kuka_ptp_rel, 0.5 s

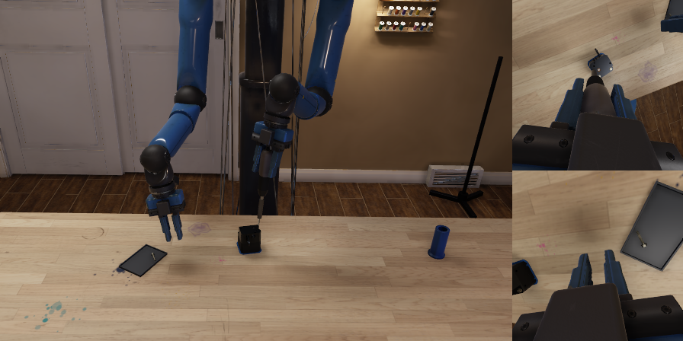R joints 12 11 76 14 -78 -14, 544 -258 73, 21 20 -96, 3 -98 -19, 21. L joints -26 15 106 5 -105 -3, 503 -13 261, 21 -20 -96, -52 -85 6, 37. Torso joints 781. Base. Camera 1633 -74 877, -88 3 -48, 2 100 3

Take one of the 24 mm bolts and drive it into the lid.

R: PTP_REL {A1 0.04, A2 11.48, A3 -19.65, A4 -11.53, A5 -0.06, A6 -18.85}
R: GRIP(24.7)
L: PTP_REL {A1 -2.53, A2 3.61, A3 -5.66, A4 -3.72, A5 -0.63, A6 2.30}
L: GRIP(0.0)
